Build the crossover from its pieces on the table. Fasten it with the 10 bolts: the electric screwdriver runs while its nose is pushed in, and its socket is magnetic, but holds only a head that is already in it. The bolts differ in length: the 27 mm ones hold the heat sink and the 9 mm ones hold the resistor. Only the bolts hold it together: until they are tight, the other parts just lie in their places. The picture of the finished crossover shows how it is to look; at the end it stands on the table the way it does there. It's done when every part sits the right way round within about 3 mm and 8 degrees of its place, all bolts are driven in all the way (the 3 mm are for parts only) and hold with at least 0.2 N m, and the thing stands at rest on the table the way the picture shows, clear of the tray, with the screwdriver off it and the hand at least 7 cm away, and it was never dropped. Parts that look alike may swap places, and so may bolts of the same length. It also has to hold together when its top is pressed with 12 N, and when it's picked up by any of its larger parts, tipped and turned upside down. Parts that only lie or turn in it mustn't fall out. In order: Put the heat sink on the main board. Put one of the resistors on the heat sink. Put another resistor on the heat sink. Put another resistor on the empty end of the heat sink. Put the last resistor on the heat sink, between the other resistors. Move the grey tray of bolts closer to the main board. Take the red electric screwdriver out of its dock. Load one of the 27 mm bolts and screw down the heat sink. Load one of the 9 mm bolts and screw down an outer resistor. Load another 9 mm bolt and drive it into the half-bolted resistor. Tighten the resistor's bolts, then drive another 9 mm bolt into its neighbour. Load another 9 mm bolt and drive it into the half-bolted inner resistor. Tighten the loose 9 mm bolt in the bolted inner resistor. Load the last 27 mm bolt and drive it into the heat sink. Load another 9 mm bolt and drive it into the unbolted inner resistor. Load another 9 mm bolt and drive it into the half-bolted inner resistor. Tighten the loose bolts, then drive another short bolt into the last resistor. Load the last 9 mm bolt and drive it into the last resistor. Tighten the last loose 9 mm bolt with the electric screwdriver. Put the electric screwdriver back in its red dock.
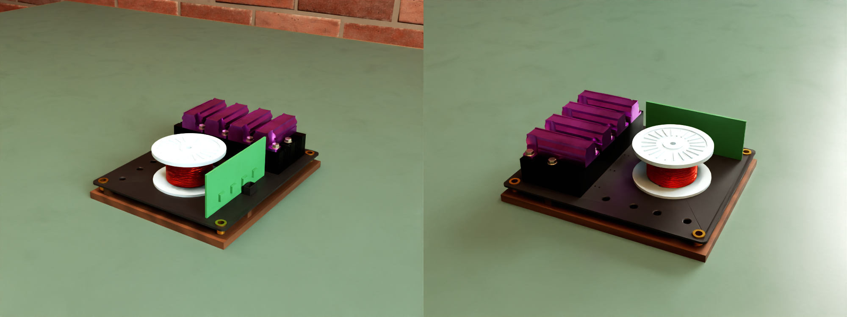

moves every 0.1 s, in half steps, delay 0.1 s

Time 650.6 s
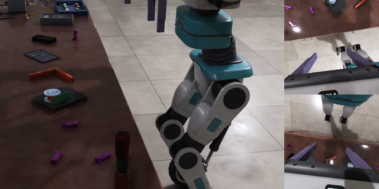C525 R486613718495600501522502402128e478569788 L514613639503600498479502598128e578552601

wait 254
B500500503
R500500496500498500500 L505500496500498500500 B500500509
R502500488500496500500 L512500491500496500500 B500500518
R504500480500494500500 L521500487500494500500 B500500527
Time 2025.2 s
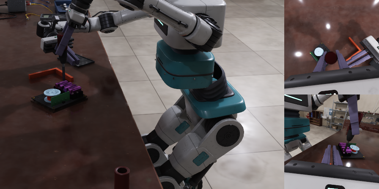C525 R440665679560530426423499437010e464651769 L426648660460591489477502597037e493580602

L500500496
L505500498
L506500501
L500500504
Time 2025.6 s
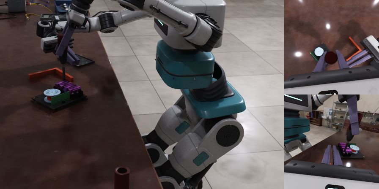C525 R440665679560530426423499437010e464651769 L426648659460591489477502597037e493580602

L497498505
L496498500
L499498497
L503498495
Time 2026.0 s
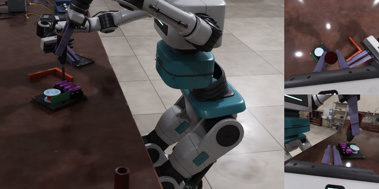C525 R440665679560530426423499437010e464651769 L426648659461591489477502597037e493580602

L505498498
L504496505
L502498505
L500502500
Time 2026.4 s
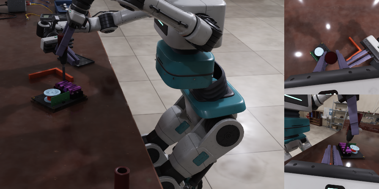C525 R440665679560530426423499437010e464651769 L426648660460591489477502597037e493580602

hold
hold
L500498500
hold
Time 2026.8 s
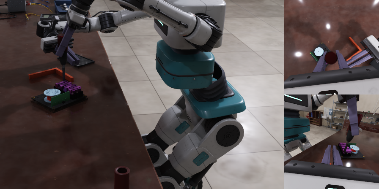C525 R440665679560530426423499437010e464651769 L426649659460591489477502597037e493580602

hold
hold
hold
hold
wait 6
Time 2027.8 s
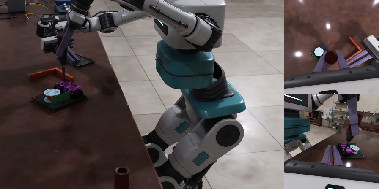C525 R440665679560530426423499437010e464651769 L426649659460591489477502597037e493581602

hold
hold
hold
hold
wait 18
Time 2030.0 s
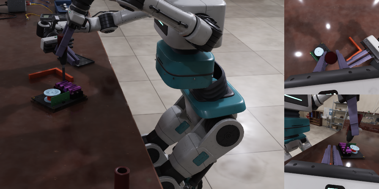C525 R440665679560530426423499437010e464651769 L426649659460591489477502597037e493581602

hold
hold
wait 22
R498498504500500500490 L500500500
R491496509500502500500 L499504502e503496504
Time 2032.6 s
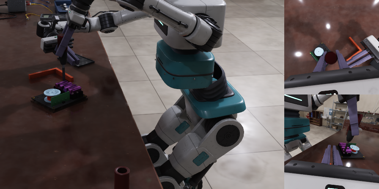C525 R440665679560530426423499437010e464651769 L426649659460591489477502597037e493581602

R477492517502504501500 L499508502
R462490527505508503500 L502512501
R442494518512518507500 L500516500
R419502494522530510500e489464508
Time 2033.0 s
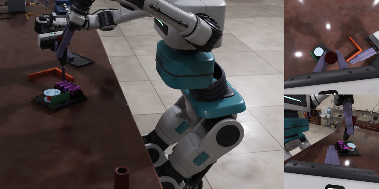C525 R433664683556533424419500441000e463649769 L426650660460591489477502597037e493580603

R417510461525538512500 L500512500
R433518431524538511500
R456528414518532510500
R476534407512524507500
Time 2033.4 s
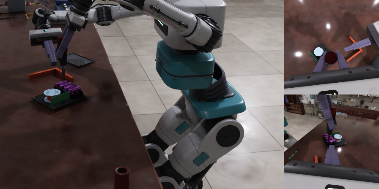C525 R417668670529552420406501466000e460643767 L426650660460591489477502597037e493581603

R490538406509518505500
R501540407507514504500 L500512500
R509540418504508502500
R511538435501504503500
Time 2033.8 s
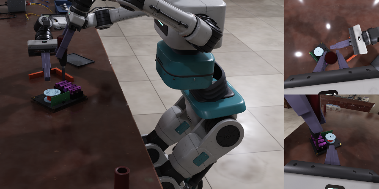C525 R416675652520556420403500475000e459645760 L426650660460591489477502597037e493581603

R509532455 L499512502
R506522472500502500500
R502514488
R500510496 L500512500
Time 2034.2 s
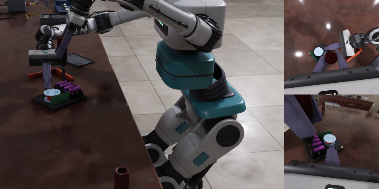C525 R418681643519557420403499477000e459648753 L426651660461591489477502597037e493581603

R498508499
R498508499
L500512500
R500504500
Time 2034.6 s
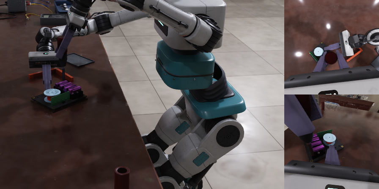C525 R417682643519557420403499477000e459648753 L426651660460591489477502597037e493581603

hold
L500512500
hold
hold
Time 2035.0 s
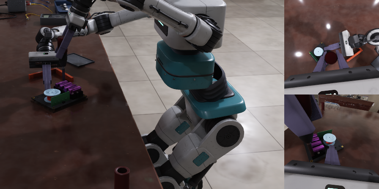C525 R417682643519556420403499477000e459648753 L426651660460591489477502597037e493581603

L500512500
hold
L502512501
hold
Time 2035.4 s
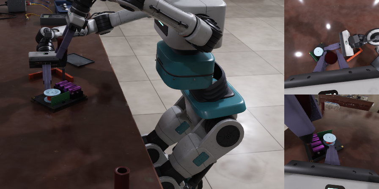C525 R417682643519556420403499477000e459648753 L426651660460591489477502597037e493581603

hold
L499512502
hold
hold
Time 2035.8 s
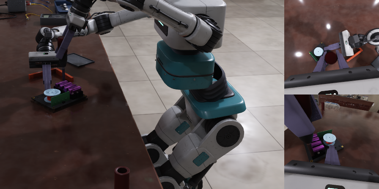C525 R417682643519556420403499477000e459648753 L426651660460591489477502597037e493581603

hold
hold
hold
hold
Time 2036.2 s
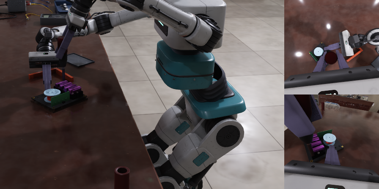C525 R417682643519556420403499477000e459648753 L426651660460591489477502597037e493581603

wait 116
L500510500
L500504500
L500496500
L500484500
L498472495
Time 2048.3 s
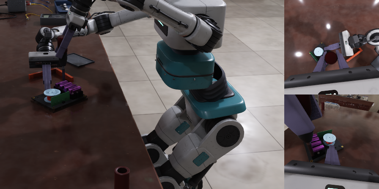C525 R417682643519556420403499477000e459648753 L426650660460591489477502597037e493581603

L496456482
L493462467
L489484453
L490506451
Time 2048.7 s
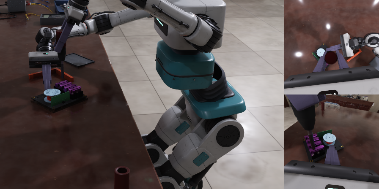C525 R417682643519556420403499477000e459648753 L425643654460591489477501597037e496579598

L493522467
L497528485
L499522497
L500514500e497498501
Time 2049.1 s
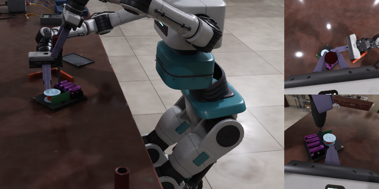C525 R417682643519556420403499477000e459648753 L424647648460591489478502597037e496582594

L500508500
L500506500
L499504502
L499502502
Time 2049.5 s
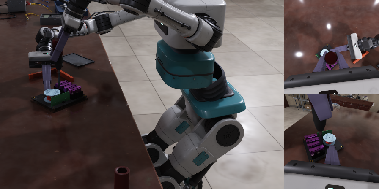C525 R417682643519556420403499477000e459648753 L424650648460591489477502597037e496582595

L499502502
hold
hold
L500504500
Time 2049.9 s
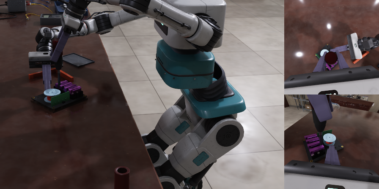C525 R417682643519556420403499477000e459648753 L423650648461591489477502597037e495582595

hold
hold
L499506502
hold
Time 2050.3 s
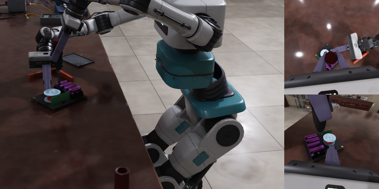C525 R417682643519556420403499477000e459648753 L424650648460591489477502597037e495582595

L500506500
L500508500
hold
hold
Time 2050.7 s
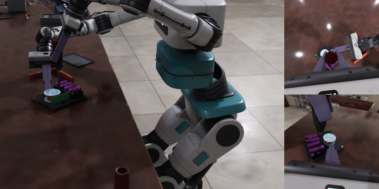C525 R417682643519556420403499477000e459648753 L424650648460591489477502597037e495582595

L500508500
L500510500
L500512500
L500514500
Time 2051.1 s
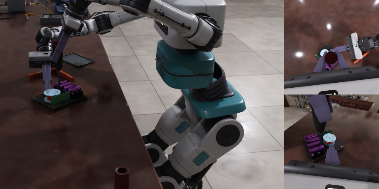C525 R417682643519556420403499477000e459648753 L424650648460591489477502597037e495582595

L500516500
L500516500
hold
L500516500
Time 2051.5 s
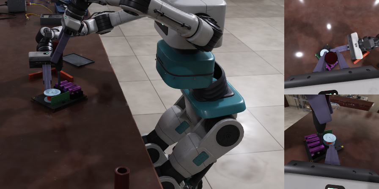C525 R417682643519556420403499477000e459648753 L424651648460591489477502597037e495582595

hold
hold
hold
hold
